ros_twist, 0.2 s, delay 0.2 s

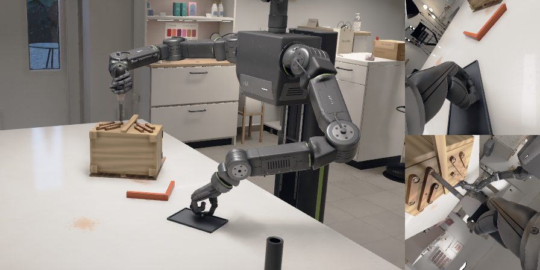R 560 -229 292, 78 59 -22, -62 76 -18, 0, tips 13 39 102, 17 47 104, 5 28 97, -11 39 103, -24 40 91. L 465 265 3, 0 0 -100, -73 69 0, 0, tips 15 -34 89, 16 -45 90, 5 -37 55, -9 -35 50, -18 -34 45. Base. Camera 1152 1484 622, -47 -84 -26, -88 48 4

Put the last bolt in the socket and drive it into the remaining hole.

right_twist: {linear: {x: 0.000, y: 0.000, z: 0.000}, angular: {x: 0.00, y: 0.00, z: 0.00}}
right_gripper: {position: 0.000}
right_thumb: {thumb_x: 0.000, thumb_y: 0.000, thumb_z: 0.000}
right_index: {index_x: 0.000, index_y: 0.000, index_z: 0.000}
right_middle: {middle_x: 0.000, middle_y: 0.000, middle_z: 0.000}
right_ring: {ring_x: 0.000, ring_y: 0.000, ring_z: 0.000}
right_little: {little_x: 0.000, little_y: 0.000, little_z: 0.000}
left_twist: {linear: {x: -0.001, y: 0.000, z: 0.009}, angular: {x: 0.00, y: 0.00, z: 0.00}}
left_gripper: {position: 0.000}
left_thumb: {thumb_x: 0.000, thumb_y: 0.000, thumb_z: 0.000}
left_index: {index_x: 0.000, index_y: 0.000, index_z: 0.000}
left_middle: {middle_x: 0.000, middle_y: -0.005, middle_z: -0.005}
left_ring: {ring_x: 0.000, ring_y: -0.005, ring_z: -0.006}
left_little: {little_x: 0.000, little_y: 0.000, little_z: 0.000}
cmd_vel: {linear: {x: 0.000, y: 0.000}, angular: {z: 0.00}}
